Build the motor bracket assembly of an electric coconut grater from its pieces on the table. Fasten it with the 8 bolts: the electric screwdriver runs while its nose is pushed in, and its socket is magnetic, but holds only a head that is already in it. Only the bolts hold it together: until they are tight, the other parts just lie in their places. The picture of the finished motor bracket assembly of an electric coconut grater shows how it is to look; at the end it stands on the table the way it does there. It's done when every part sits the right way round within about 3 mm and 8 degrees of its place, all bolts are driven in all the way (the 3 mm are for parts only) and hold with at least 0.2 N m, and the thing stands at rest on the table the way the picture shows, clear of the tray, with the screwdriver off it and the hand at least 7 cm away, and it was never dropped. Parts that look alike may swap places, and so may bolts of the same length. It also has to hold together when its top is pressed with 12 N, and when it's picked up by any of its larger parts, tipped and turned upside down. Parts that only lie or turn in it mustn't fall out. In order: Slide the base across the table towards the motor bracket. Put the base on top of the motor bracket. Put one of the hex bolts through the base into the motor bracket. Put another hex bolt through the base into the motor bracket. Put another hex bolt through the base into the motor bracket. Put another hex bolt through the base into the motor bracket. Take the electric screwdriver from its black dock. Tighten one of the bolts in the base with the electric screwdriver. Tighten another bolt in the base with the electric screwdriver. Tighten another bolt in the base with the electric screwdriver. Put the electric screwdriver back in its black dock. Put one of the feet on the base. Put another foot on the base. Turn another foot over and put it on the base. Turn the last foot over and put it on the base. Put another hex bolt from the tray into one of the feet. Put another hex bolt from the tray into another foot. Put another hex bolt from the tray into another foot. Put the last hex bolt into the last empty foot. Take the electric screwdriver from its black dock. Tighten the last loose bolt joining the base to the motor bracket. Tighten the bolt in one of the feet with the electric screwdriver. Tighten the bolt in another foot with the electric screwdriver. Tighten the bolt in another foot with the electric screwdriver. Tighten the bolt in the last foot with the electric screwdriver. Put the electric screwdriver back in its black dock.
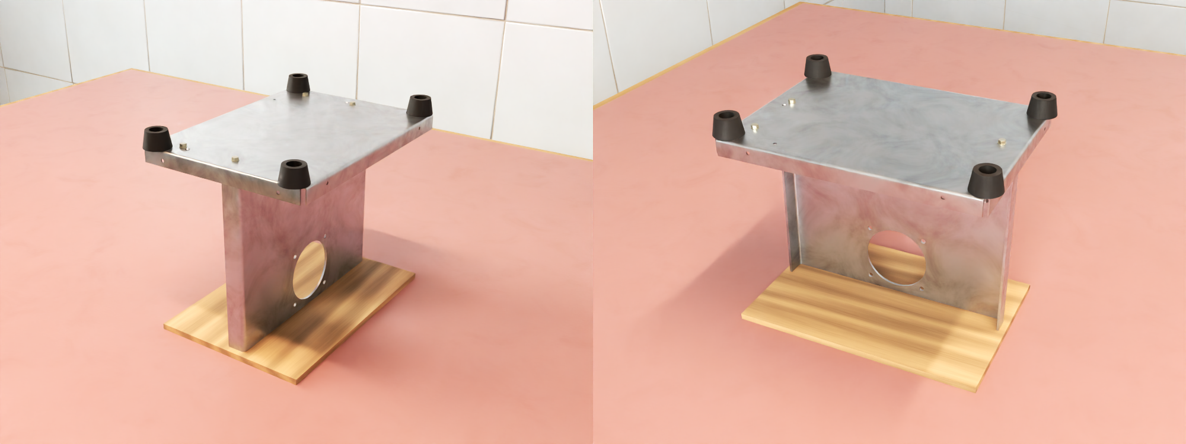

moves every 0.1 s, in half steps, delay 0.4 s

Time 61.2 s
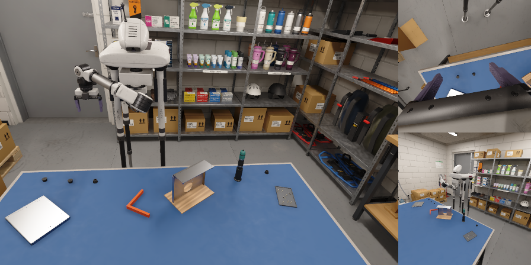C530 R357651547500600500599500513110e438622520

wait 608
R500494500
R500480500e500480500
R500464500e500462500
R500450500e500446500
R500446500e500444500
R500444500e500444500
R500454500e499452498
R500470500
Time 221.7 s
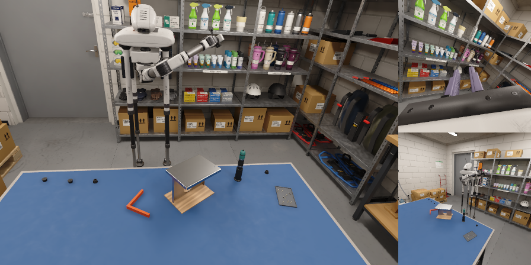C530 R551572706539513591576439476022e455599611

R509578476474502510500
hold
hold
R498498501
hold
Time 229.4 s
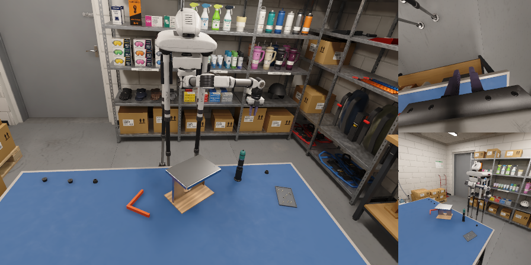C530 R615672609500600500599500513022e532607579

B520550499
B520550500
B519549500
B519549500
B519548499
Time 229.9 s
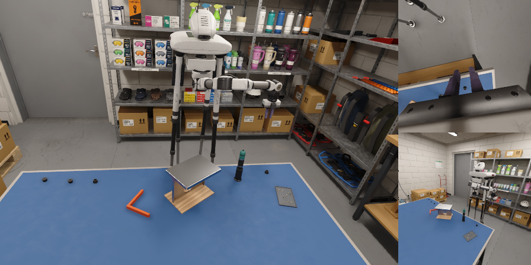C530 R641672602500600500599500513022e558607573

B519547499
B518546500
B518545500
B517544500
B517543500
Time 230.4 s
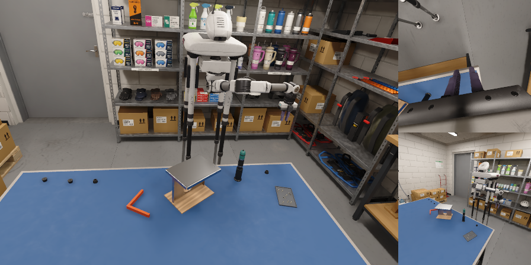C530 R667672595500600500599500513022e583607566

B516541500
B516539500
B515537500
B514536500
B513534500
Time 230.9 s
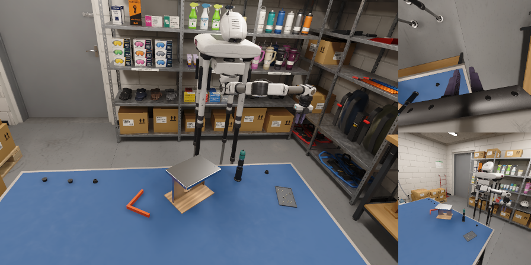C530 R690672589500600500599500513022e606607560

B512532499
B512530500
B511528500
B510525500
B509523499
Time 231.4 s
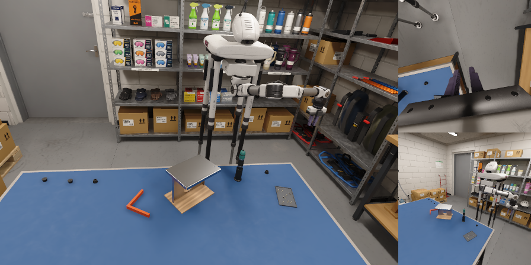C530 R709672584499600500599501513022e624607555

B508520500
B507518500
B506515500
B505513500
B504511500
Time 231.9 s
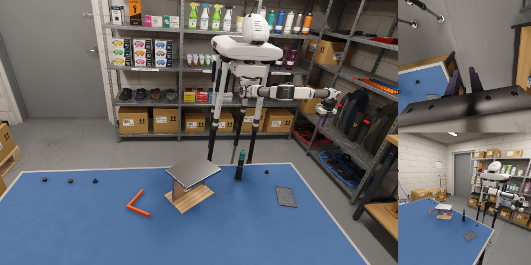C530 R722672580500600500599500512022e637607552

B503508500
B502506500
hold
hold
hold
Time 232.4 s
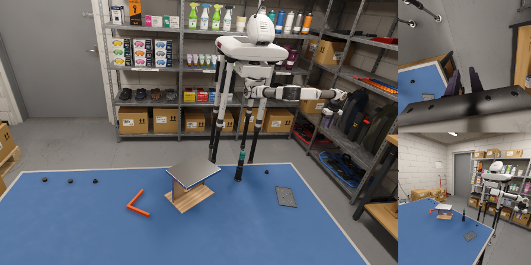C530 R729672578500600500599500512022e643607550

hold
hold
hold
hold
hold
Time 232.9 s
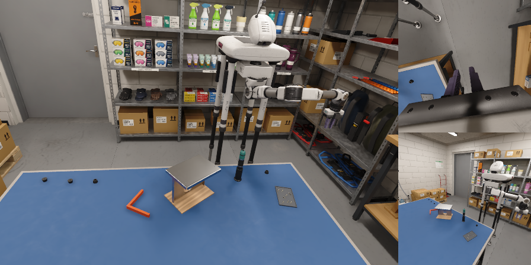C530 R730672578500600500599500512022e644607550

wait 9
R499500498500502500500
R492500493500506500500
R480506481500510500500
R463518462500516500500
R446532446500522500500
R432542435500524500500
R425546429500522500500
R425548425500520500500
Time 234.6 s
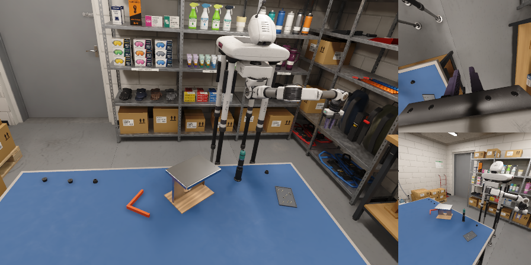C530 R728673576500600500600500508022e640607548

R427550424500520500500
R424550427500520500500
R421548431500518500500
R424548432500518500500
R429548432500518500500
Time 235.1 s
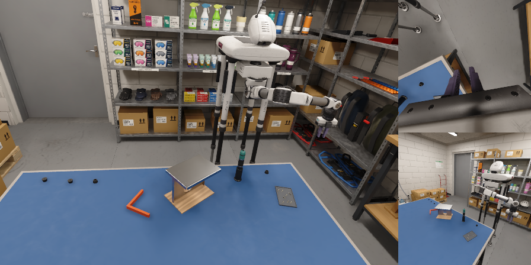C530 R710684559500600500599500489022e620611542

R429548432500518500500
R428546430500518500500
R428548430500518500500
R430552429500518500500
R430552431500518500500
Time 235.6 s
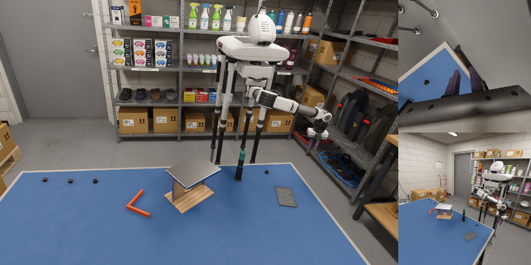C530 R692696541500600500596500473022e602616541

R429550434500518500500
R427548437500518500500
R426548435500518500500
R427550433500520500500
R427552428500520500500
